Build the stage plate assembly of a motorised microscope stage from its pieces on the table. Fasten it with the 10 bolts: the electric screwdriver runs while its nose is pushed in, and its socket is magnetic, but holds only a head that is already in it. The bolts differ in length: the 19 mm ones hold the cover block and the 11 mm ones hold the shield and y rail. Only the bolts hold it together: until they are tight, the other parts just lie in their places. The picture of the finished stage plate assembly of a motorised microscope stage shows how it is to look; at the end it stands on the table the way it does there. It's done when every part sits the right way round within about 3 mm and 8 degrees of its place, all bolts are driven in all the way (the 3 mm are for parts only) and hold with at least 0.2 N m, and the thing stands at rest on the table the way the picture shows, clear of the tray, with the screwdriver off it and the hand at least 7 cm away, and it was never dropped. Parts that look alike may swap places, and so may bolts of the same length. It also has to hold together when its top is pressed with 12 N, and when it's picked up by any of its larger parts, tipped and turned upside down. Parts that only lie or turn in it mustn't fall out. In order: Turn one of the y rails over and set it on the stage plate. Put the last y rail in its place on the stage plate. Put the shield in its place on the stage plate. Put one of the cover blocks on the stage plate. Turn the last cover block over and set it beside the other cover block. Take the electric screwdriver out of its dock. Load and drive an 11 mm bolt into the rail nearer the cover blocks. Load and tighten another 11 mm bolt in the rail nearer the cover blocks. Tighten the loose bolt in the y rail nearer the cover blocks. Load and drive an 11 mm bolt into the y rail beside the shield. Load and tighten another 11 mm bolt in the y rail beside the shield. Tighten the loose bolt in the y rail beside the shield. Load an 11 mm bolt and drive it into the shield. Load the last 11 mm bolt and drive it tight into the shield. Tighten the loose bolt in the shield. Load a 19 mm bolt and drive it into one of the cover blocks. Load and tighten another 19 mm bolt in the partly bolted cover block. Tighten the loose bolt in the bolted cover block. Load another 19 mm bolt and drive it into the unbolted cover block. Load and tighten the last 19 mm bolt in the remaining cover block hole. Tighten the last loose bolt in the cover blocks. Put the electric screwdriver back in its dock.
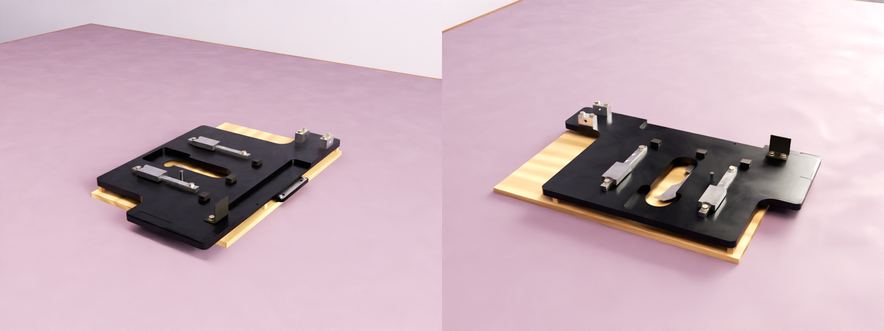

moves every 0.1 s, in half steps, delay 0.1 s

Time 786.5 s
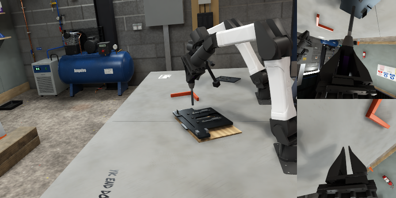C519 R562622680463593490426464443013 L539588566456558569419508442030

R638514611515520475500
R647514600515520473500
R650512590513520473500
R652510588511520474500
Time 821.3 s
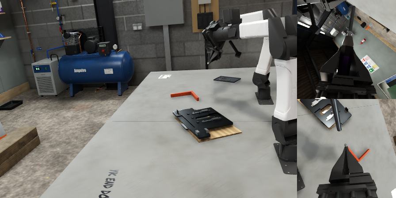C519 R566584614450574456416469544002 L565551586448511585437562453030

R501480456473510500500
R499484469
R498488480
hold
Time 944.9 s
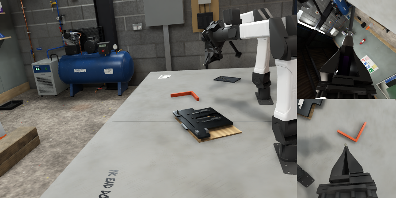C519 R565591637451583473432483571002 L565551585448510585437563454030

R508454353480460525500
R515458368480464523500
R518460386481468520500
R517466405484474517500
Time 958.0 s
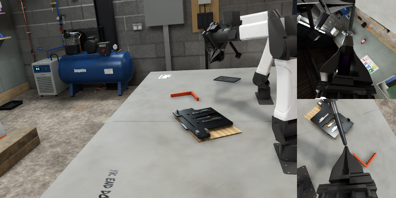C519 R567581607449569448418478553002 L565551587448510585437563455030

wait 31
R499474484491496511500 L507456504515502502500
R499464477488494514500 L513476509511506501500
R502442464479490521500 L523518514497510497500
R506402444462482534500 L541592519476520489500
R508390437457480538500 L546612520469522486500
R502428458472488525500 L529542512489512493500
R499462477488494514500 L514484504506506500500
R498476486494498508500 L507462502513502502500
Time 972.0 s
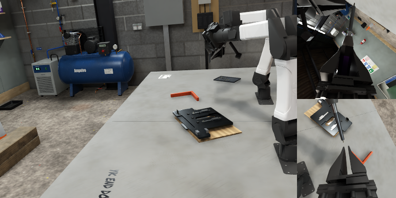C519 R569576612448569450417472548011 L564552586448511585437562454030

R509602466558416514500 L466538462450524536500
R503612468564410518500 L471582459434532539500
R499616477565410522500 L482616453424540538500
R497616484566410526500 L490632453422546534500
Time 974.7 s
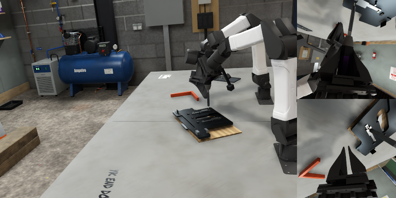C519 R559622588476594476469469410011 L559592571467556576411509455030

hold
hold
hold
hold
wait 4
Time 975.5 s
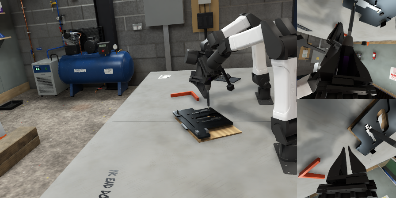C519 R559622588476594476469469410011 L559592571467556576411509455030

hold
hold
hold
hold
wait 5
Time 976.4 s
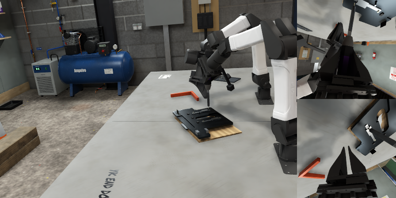C519 R558622588476594476469469410011 L559592571467556576411509455030

hold
hold
hold
hold
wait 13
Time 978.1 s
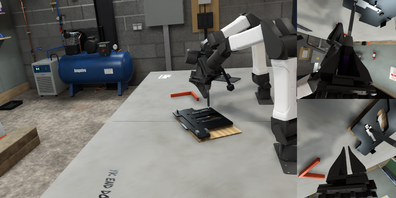C519 R558622588476594476469469410011 L559593571467556576411509455030

hold
hold
hold
hold
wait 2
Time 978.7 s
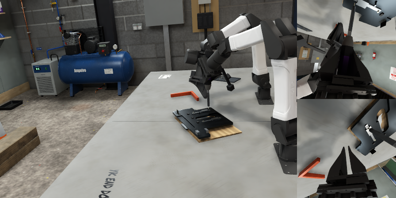C519 R558622588476594476469469410011 L559593571467556576411509455030

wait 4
L493482517511502507500
L492486515508502506500
L491490513
L491492513506502507500
L491494511
hold
L493496511506502507500
hold
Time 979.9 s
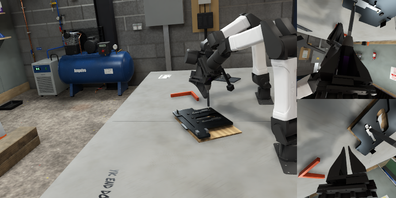C519 R558622588476594476469469410011 L559593570467556576411508455030

L491492513
hold
hold
hold
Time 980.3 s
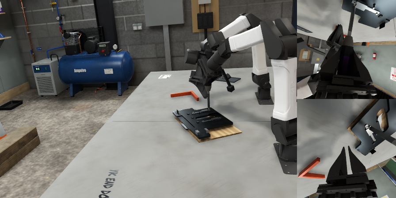C519 R558622588476594476469469410011 L559594570468557575411508455030

hold
hold
hold
hold
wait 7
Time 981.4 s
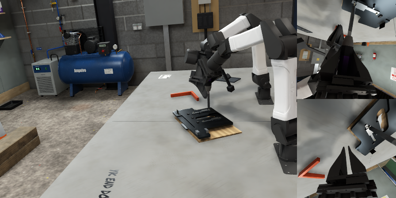C519 R558622588475594476469468410011 L559594570468557575411508455030

hold
hold
hold
hold
hold
hold
hold
hold
hold
hold
hold
hold
hold
hold
hold
hold
hold
hold
hold
hold
hold
hold
hold
hold
hold
hold
hold
hold
hold
hold
hold
hold
L491476519
L489462524516500506500
L487454527518498505500
L485452527
hold
L488454529
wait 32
L487454527
hold
hold
hold
hold
hold
hold
hold
hold
hold
hold
hold
hold
L488454529
hold
L488452531
hold
hold
L486452531
hold
hold
hold
hold
hold
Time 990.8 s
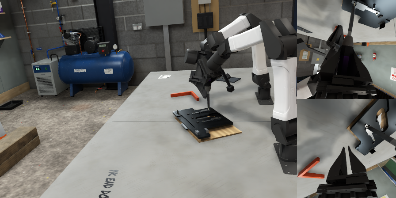C519 R558622588475594476469468410011 L559594570468557575411508455030

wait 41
L489462526516498506500
L490474522512500505500
L490480522
L490484522509500503500
hold
hold
hold
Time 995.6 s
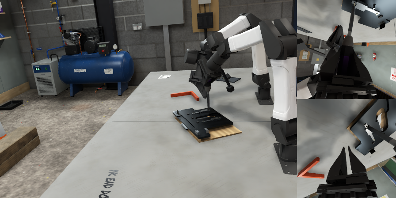C519 R558621588475594476469468410011 L559595570468558575411508455030

hold
hold
hold
hold
hold
hold
hold
hold
hold
hold
hold
hold
hold
hold
hold
hold
hold
hold
hold
hold
hold
hold
hold
hold
hold
hold
hold
hold
hold
hold
hold
hold
hold
hold
hold
hold
hold
hold
hold
hold
hold
hold
hold
hold
hold
hold
L491468519514500504500
L491458519516498506500
L493450517518498505500
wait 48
L493448517520498504500
L493438517523498506500
L494432514
hold
L494432516
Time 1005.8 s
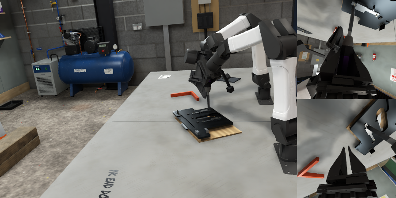C519 R558621587475594476469468410011 L559595570468558575411509455030

hold
hold
hold
hold
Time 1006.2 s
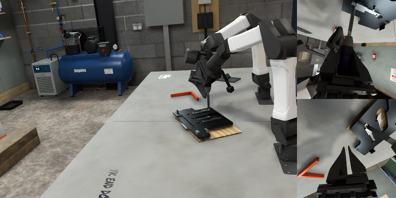C519 R558621587475594476469468410011 L559595570468558575411509455030

hold
hold
hold
hold
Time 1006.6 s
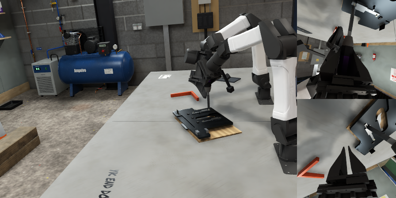C519 R558621587475594476469468410011 L559595570468558575411509455030

hold
hold
hold
hold
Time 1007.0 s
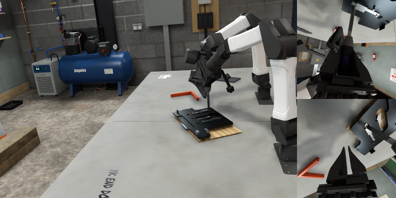C519 R558621587475594476469468410011 L559595570468558575411509455030

hold
hold
hold
hold
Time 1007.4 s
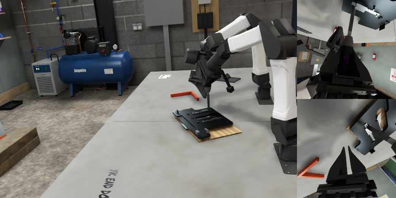C519 R558621587475594476469468410011 L559595571468558575411509455030

hold
hold
hold
hold
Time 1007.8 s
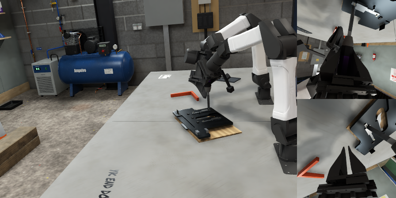C519 R558621587475594476469468410011 L559595571468558575411509455030

hold
hold
hold
hold
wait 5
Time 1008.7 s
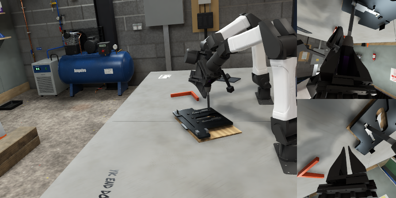C519 R558621587475594476469468410011 L559595571468558575411509455030

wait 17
L493440517
L491460519516500506500
L488476522512500505500
L489482524510500505500
L489484524509500503500
L489488524
L489486524509500503500
hold
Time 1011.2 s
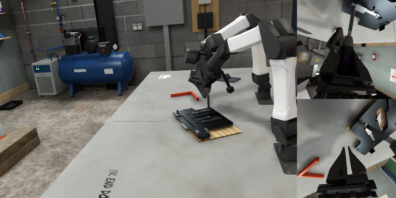C519 R558621587475594476469468410011 L559596571468559574411509455030

L490482522
hold
hold
hold
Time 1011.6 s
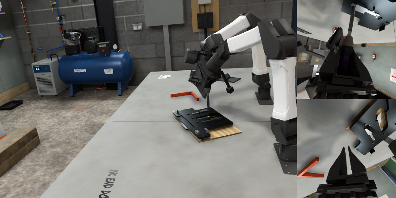C519 R558621587475594476469468410011 L559596571468559574411508455030

hold
hold
hold
hold
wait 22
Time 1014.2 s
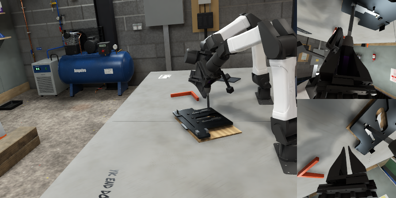C519 R558621587475594476469468410011 L559596571468559574411508455030

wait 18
L491484519509500503500
L496500507502500501500
L502524491493500498500
L510558472481500491500
L517592453469500486500
L521616439459500483500
